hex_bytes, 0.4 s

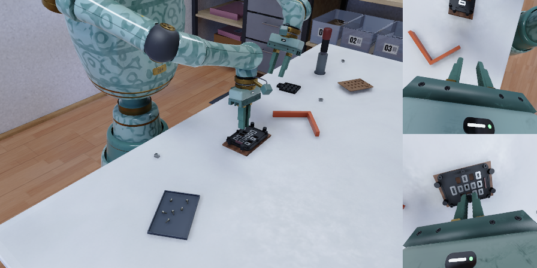R 132 630 1003, -1 98 -18, -63 -14 -77, 11. L 258 545 1205, -28 91 -32, -75 0 67, 32. Base. Camera 1446, 0 55 83, 100 0 0

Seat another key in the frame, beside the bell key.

7E47F48538027F680FEF7800800800800800800B58800800800
